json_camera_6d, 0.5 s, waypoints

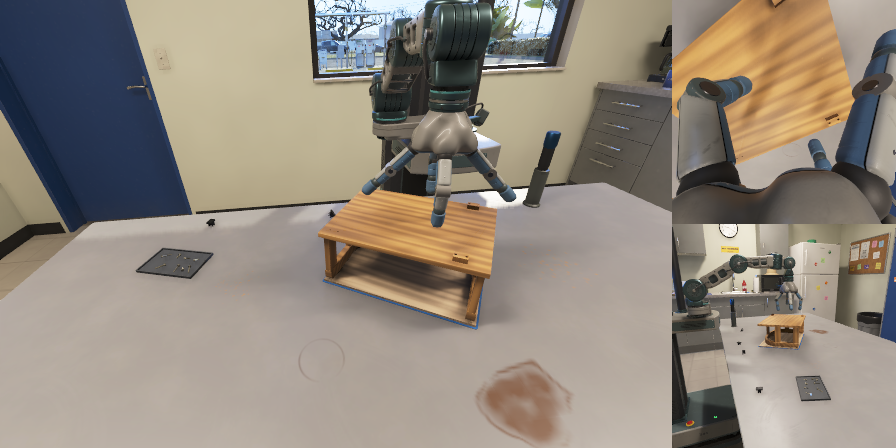R 182 -45 560, 3 87 50, -19 49 -85, 115, tips 0 -66 158, 124 0 138, 0 68 158, -124 0 138. Base. Camera 448, -4 -86 -51
{"arm": {"position": [0.182, -0.045, 0.560], "rotation": [0.981, 0.069, -0.182, -0.192, 0.491, -0.849], "gripper": 0.115, "thumb": [0.000, -0.066, 0.158], "index": [0.124, 0.000, 0.138], "middle": [0.000, 0.068, 0.158], "ring": [-0.124, 0.000, 0.138]}, "base": [0.000, 0.000, 0.000]}

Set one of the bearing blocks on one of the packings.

{"arm": {"position": [0.160, -0.103, 0.664], "rotation": [0.993, -0.084, 0.078, 0.109, 0.499, -0.860], "gripper": 0.076, "thumb": [0.000, -0.044, 0.158], "index": [0.124, 0.000, 0.138], "middle": [0.000, 0.047, 0.158], "ring": [-0.124, 0.000, 0.138]}, "base": [0.000, 0.000, 0.000]}
